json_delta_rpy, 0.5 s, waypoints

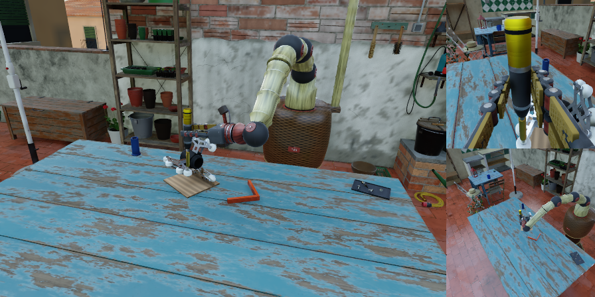R 701 -387 281, -32 -93 -19, -95 32 0, 30. Base. Camera 1643 -17 664, -89 -22 -41, -25 97 2

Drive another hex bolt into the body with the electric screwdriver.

{"arm": {"position": {"x": 0.5, "y": -0.2, "z": 14.2}, "rotation": {"roll": -0.2, "pitch": 0.0, "yaw": -0.1}, "grip": 0.00}, "base": {"forward": -0.1, "left": 0.1, "turn_left": 0.0}}
